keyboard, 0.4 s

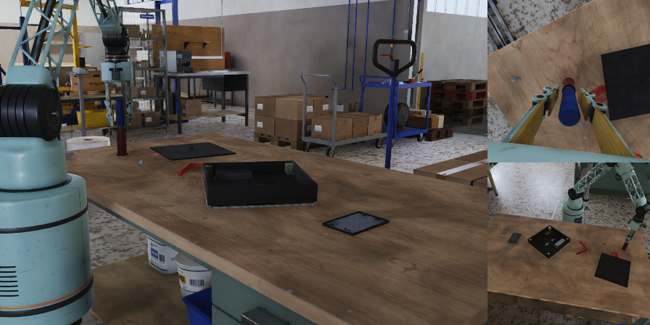R -516 272 2013, 1 100 0, 99 -1 12, 52. Base. Camera 419, 0 22 98, 100 0 0

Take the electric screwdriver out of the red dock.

> x52
